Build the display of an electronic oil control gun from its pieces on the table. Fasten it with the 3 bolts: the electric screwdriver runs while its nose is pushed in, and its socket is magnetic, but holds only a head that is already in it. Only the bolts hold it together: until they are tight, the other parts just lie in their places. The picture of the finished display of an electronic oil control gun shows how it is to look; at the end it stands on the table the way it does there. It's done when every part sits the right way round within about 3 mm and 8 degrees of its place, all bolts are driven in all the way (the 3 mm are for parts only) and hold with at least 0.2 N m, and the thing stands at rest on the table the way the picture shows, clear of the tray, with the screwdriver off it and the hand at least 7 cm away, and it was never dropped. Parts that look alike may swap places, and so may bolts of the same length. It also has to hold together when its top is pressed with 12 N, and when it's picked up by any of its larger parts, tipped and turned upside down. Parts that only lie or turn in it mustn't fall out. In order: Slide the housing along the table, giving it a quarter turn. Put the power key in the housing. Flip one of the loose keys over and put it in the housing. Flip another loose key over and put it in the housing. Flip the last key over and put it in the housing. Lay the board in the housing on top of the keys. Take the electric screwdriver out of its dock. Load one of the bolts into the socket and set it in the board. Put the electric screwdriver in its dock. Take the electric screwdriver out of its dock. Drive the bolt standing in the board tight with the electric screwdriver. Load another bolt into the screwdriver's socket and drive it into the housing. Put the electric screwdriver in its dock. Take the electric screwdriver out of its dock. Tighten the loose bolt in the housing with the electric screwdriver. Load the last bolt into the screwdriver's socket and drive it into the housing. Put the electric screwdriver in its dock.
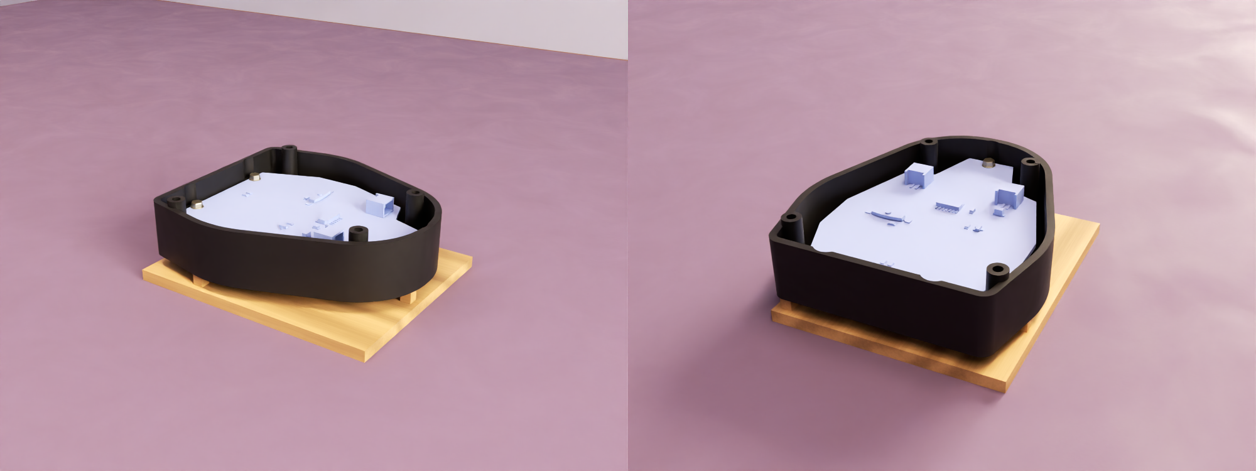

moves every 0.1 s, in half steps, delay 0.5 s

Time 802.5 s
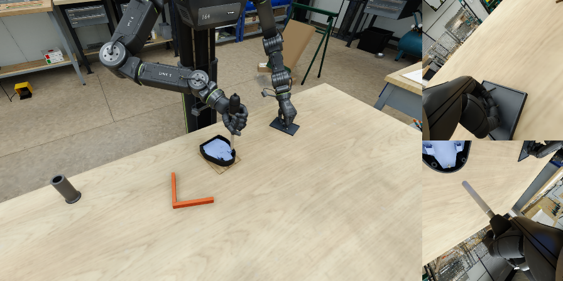C544 R520601361521516404588539526000t531555585i516529561m505528561r493524559l481527557e422571422 L580654433500600500462500593000t515467590i516456591m505464561r492466554l482467548e578598529

Li501504498r500500498l500499498
Lm500499498r500499498
Rm499508481
Ll500499499
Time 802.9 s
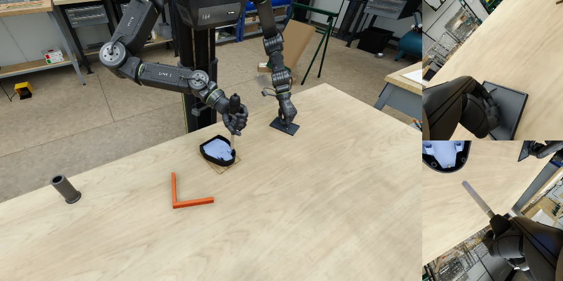C544 R520601361521516404588539526000t531555585i516529561m505528561r493524559l481527557e422571422 L580652433501600500462500593000t515467590i516456591m505464557r492466551l482467546e579597529

Lt500496498r500499499
hold
hold
hold
